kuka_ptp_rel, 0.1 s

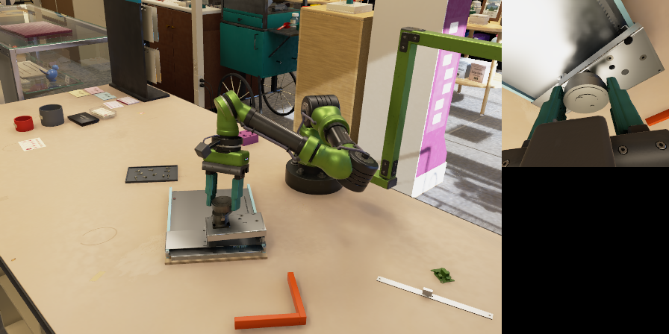R joints -61 97 -112 121 40 148 40, 382 55 94, 19 14 -97, -44 90 4, 52. Camera 991 820 658, -60 -67 -44, -75 66 2

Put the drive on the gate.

PTP_REL {A1 0.06, A2 0.25, A3 -0.08, A4 -0.22, A5 -0.14, A6 0.14, A7 0.52}
GRIP(41.8)
